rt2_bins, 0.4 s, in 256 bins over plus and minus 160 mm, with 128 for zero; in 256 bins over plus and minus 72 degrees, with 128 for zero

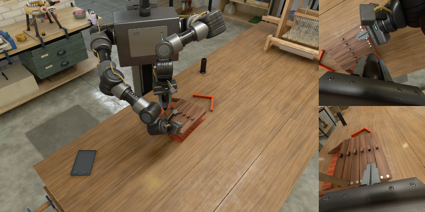R 515 92 91, -53 63 -57, 77 64 -1, 2. L 475 26 219, 0 0 -100, 0 -100 0, 35. Base. Camera 1377 -139 1008, -74 11 -66, 17 98 -3

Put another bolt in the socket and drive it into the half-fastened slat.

0 128 126 133 128 128 128 255 128 128 132 128 128 128 198 128 128 128
